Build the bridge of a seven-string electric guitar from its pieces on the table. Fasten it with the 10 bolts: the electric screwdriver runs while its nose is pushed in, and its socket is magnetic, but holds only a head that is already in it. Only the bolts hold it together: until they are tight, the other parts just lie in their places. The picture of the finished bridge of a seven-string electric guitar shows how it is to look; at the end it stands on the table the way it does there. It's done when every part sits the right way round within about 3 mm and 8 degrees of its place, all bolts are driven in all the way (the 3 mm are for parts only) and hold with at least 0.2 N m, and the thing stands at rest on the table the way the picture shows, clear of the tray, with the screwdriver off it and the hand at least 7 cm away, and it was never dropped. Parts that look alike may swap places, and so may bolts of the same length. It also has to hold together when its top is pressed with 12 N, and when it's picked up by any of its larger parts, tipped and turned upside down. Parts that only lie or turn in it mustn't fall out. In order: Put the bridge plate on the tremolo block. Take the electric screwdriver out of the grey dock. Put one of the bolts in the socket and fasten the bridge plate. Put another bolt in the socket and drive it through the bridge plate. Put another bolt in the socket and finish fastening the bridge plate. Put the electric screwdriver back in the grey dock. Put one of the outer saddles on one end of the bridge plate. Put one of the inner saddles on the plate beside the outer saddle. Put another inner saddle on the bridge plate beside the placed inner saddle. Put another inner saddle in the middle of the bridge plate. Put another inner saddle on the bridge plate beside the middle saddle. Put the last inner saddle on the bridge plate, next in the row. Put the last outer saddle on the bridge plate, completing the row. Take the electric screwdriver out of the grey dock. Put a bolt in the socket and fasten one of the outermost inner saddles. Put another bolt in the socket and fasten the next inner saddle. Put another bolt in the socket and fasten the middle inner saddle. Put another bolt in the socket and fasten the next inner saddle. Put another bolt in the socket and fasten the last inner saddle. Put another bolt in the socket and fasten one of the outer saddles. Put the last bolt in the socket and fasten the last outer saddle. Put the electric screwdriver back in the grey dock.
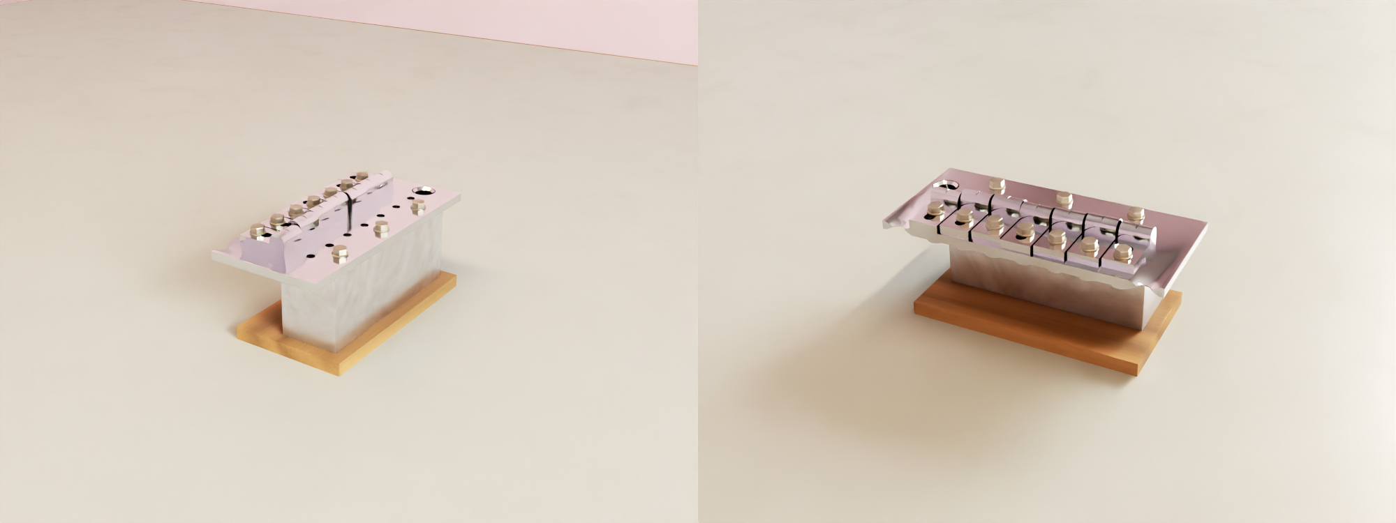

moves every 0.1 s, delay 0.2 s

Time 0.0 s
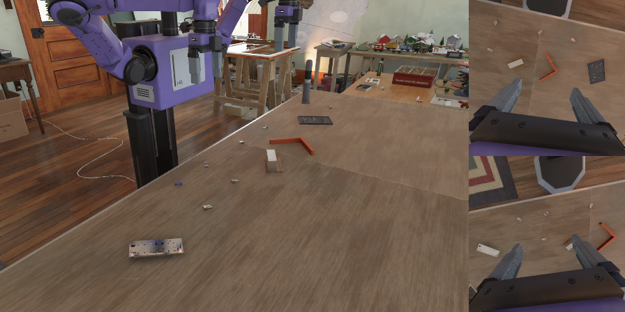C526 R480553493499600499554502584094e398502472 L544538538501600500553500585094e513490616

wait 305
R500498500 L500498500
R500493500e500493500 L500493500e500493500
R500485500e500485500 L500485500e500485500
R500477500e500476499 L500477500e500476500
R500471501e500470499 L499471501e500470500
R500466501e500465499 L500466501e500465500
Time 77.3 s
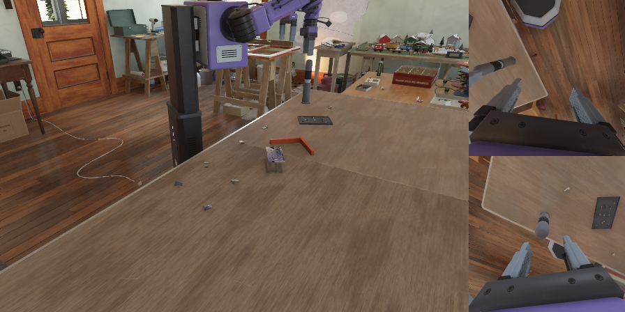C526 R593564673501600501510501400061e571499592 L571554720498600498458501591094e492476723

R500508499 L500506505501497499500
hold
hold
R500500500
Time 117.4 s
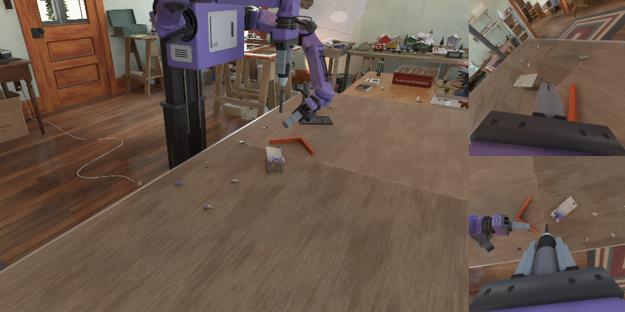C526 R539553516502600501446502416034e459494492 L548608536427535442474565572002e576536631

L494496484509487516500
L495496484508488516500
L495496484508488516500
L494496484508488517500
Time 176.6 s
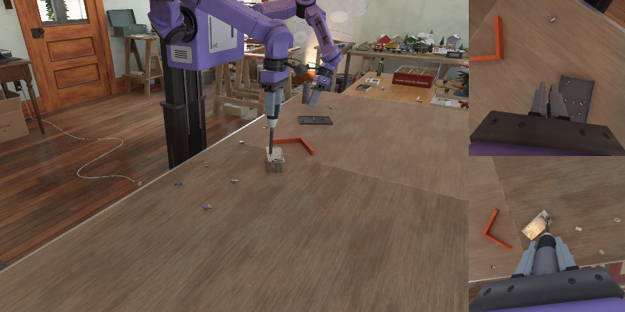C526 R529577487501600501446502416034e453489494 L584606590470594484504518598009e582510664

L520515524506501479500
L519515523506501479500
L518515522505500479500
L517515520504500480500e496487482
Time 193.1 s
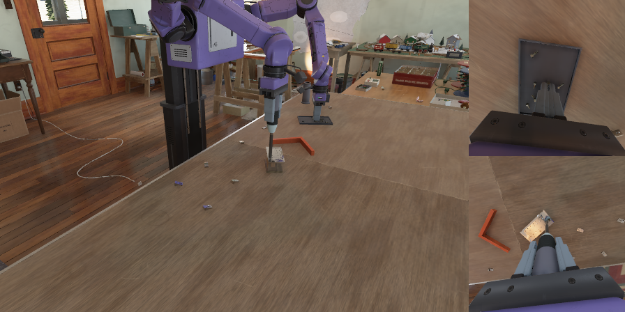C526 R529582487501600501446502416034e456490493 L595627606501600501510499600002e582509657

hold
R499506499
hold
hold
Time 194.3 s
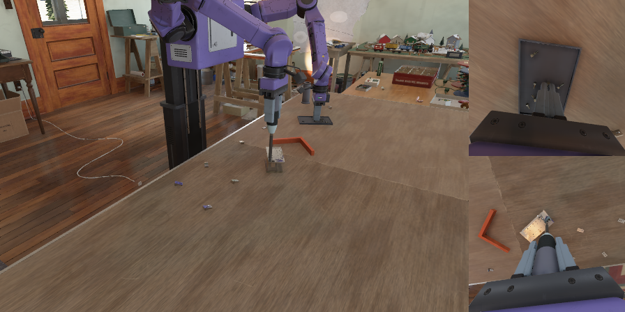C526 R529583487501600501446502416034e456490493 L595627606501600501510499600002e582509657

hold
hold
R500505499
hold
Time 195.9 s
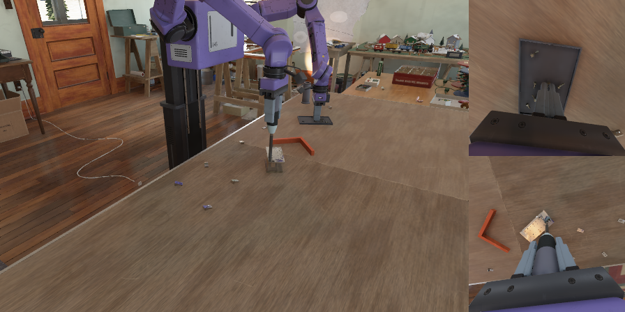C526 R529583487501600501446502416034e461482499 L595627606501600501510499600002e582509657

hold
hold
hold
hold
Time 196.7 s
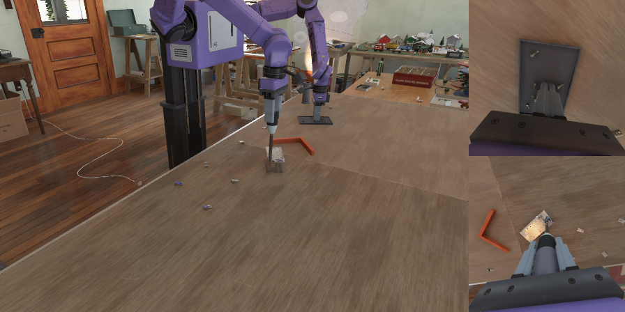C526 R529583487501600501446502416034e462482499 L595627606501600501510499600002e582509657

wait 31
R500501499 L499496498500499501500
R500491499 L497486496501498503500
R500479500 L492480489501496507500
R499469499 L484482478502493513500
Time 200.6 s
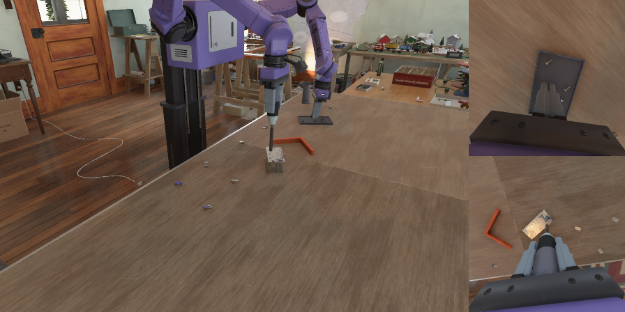C526 R529572488502600501446502416034e457477502 L589620597484599502500498600002e582510654

R516473542 L472493461497489520500e501522484
R516474543e510483518 L472493461496489519500
R516476540 L472493461495489519500
R514480535500500500500 L473493461495488518500
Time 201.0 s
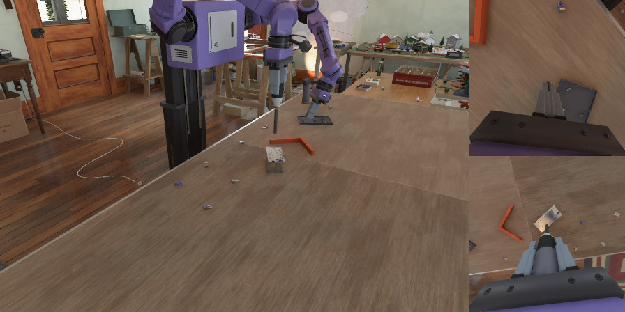C526 R533562499502600501445502416034e459472507 L580617585463593497488498599002e582515649

R512483527 L474490460494488518500
R508487520 L475490460493488518500
R505491513 L477491461492488517500
R503495508 L477492461492487517500
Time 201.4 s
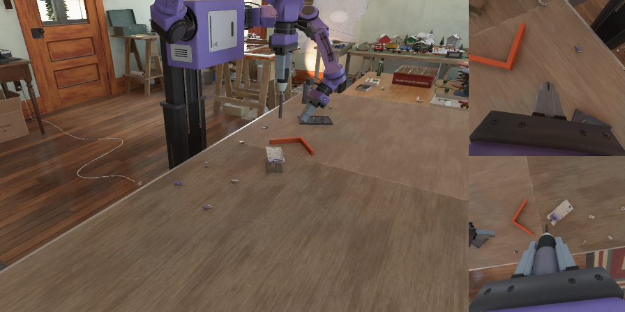C526 R539554513502600500445501416034e463467514 L569614569442579483472500596002e581525643

L478492461491487516500e496526496
L477492461491486516500
L478492461490486515500
L479491462490486515500
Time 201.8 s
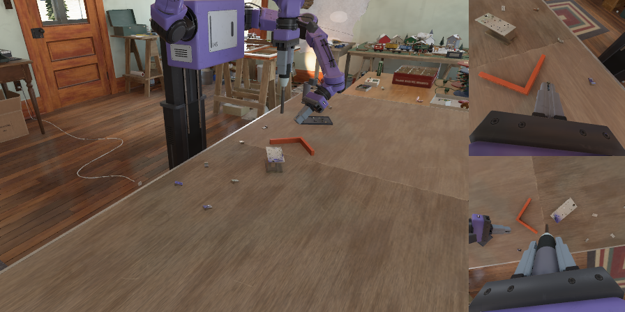C526 R540553515502600501446502416034e463467515 L561611554430563466458502591002e579534640

L480491463490485514500
L480492463490485514500
L480492462490484513500
L482492462490484513500
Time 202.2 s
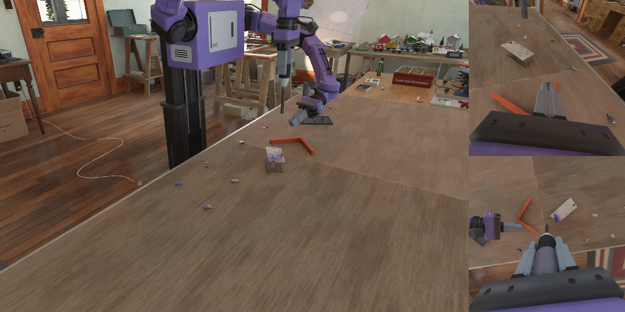C526 R540553515502600501446502416034e463467515 L553608540428544447442503581002e577542638

L483492462490484512500e485531497
L484492463491483512500
L485493467492484510500
L486494474493486508500
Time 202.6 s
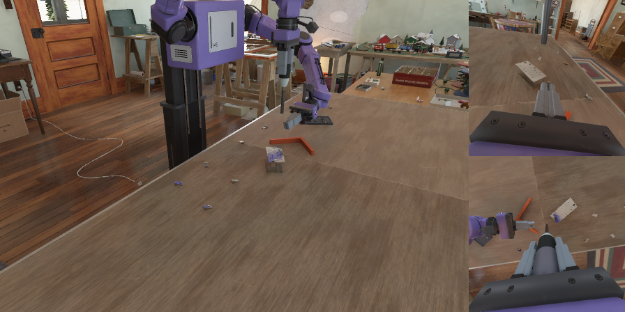C526 R540553515502600501445502416034e463467515 L546605526434525429427501569002e572553636

L490496482495490506500
L494498491
hold
hold
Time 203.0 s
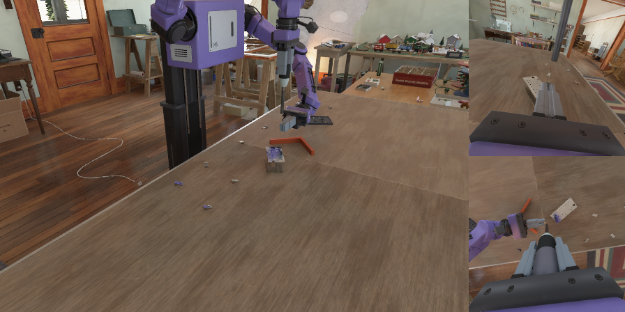C526 R540553515502600501446502416034e463467515 L541603517444512418417498556002e568560636

hold
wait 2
L500500500500500500509
hold
hold
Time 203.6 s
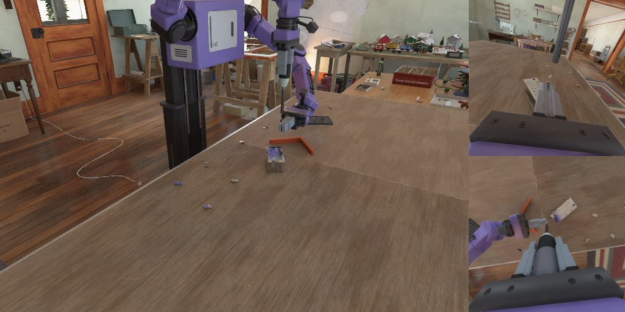C526 R540553515502600501446502416034e463467515 L541604517445512418417498556002e568560636

hold
hold
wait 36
R500505500
R501513499
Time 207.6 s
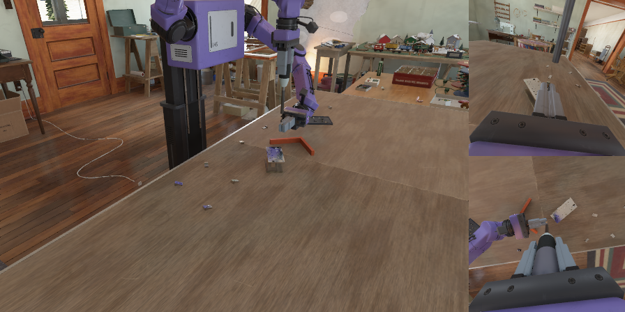C526 R540553515502600501446502416034e463467515 L541604517445512418417498556002e568560636

R501520499
R502521500
R501516500
R500509501
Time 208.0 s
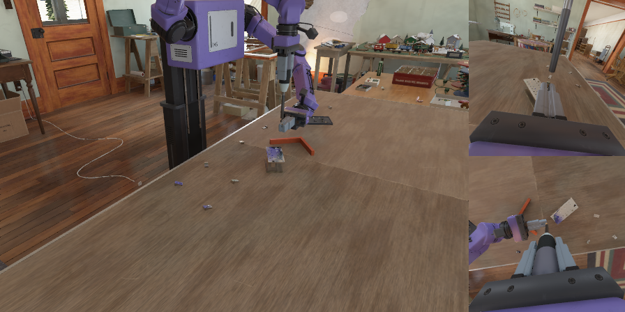C526 R540558515502600501445502416034e465468514 L541604517445512418417498556002e568560636

R500504501 L499499501
R500503501
R500503501
R500504500
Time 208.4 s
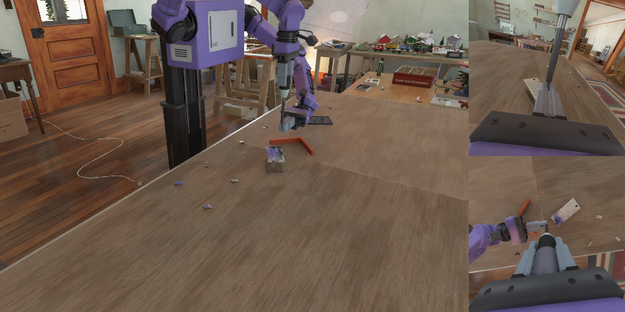C526 R541562515502600501446502416034e467469513 L541604517445512418417498556002e568560636

R500504500
R500504500 L499497500499500500500
R500504501
hold
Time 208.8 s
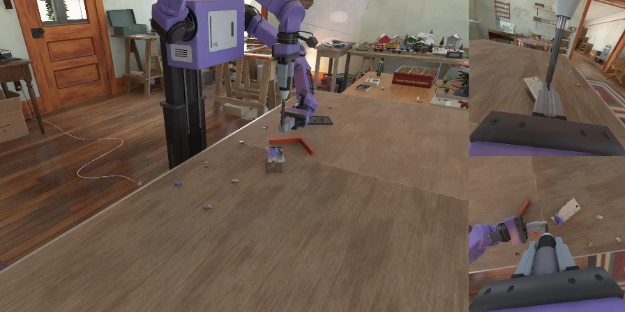C526 R541563515502600501446502416034e468470513 L541604517445513418417498555003e568560636

L500497500
R499502501
R499499500
R499497500
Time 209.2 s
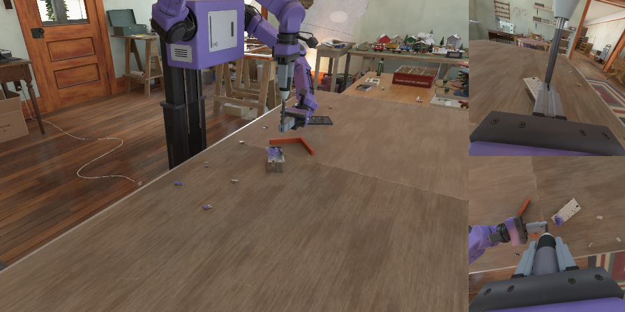C526 R541563515502600500446501416034e468470513 L541604517445513418417498556002e568560636

R499497501
R500498501
hold
hold
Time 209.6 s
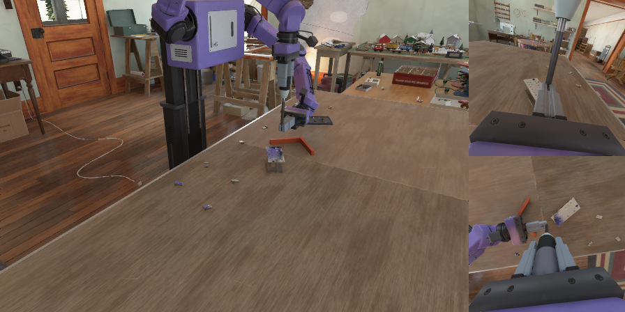C526 R541563515502600501446501416034e467469513 L541603517445512418417498556002e568560636

hold
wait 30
L499501500500500500514
hold
hold
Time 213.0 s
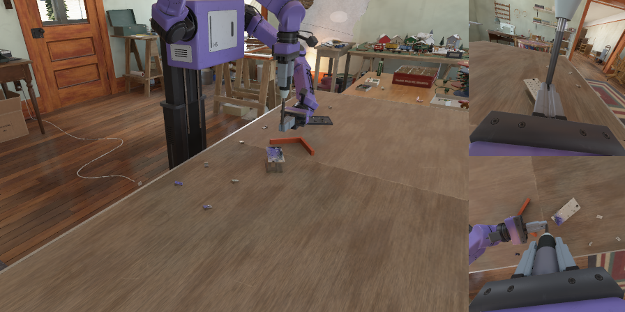C526 R541563515502600501445501416034e467469513 L541603517445512418417498555003e568560636

L500499500
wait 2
R499499500 L500499501
R496498497 L503496506500502499500
R491497493501499501500 L506493512500504499500
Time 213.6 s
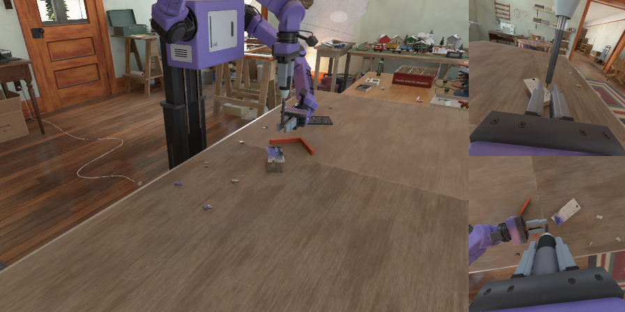C526 R541563515502600501446502416034e467469513 L541604517445512418417498556016e568560636

R484507484 L507492515500509497500
R477521476501499501500 L504494514500515496500
R475530473 L502496512500518494500
R477531475499501500500 L500499511501520493500
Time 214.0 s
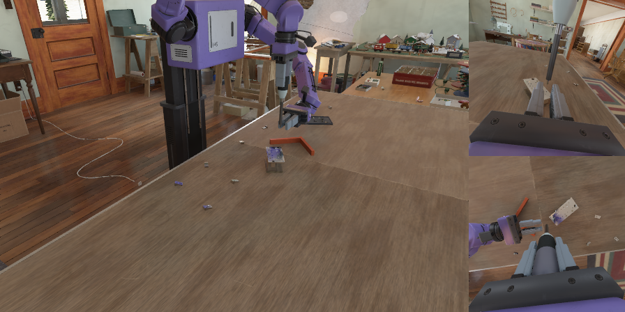C526 R537564512501600502446502416034e464471510 L543601521439513422421500561016e570556636

R483526483 L499500513502520492500
R490520492 L499501515504520491500
R496511498 L499502516505518490500
L499503515505518489500
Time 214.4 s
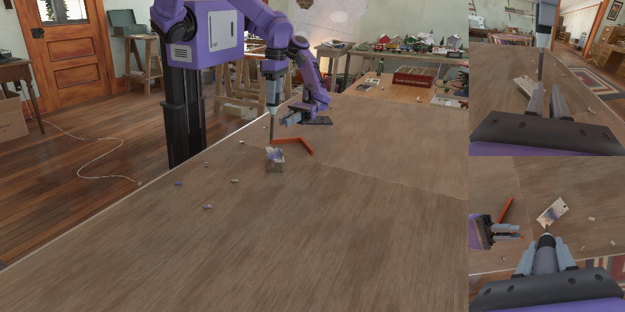C526 R530575503501600501446502416034e462474506 L544601525424520439438505579016e570550630

L500504514506517488500
L500505514507516487500
R500499500 L500505513507514486500
L501505513507513485500
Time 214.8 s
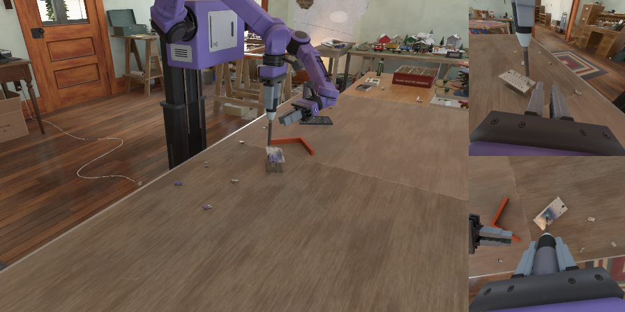C526 R529577503501600501446501416034e462475505 L544602530416535458458507590016e569544624

L502505513507513484500e499482491
L502505513508512483500
L502505513508510482500
L502504512507508482500
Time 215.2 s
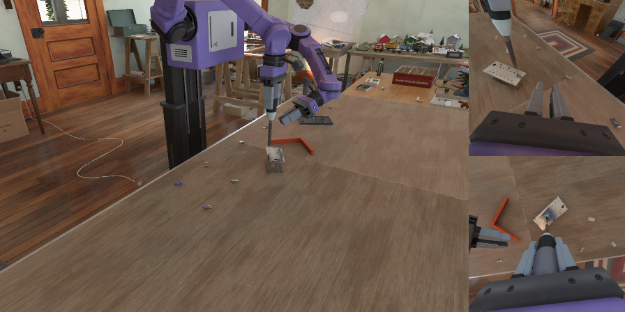C526 R529577503501600501446501416034e462475505 L545604535419554476474504597016e569538620

L504504512507507481500
L505504512506507481500
L505504512506506480500
L504505511505504480500
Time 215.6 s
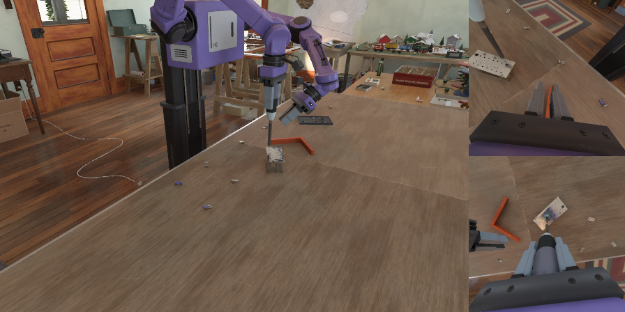C526 R529577503501600501446501416034e462475505 L545605538430570488484501599016e570531618

L504504510505503479500e497472496
L505503510504502479500
L506503510503501479500
L506504510503500479500
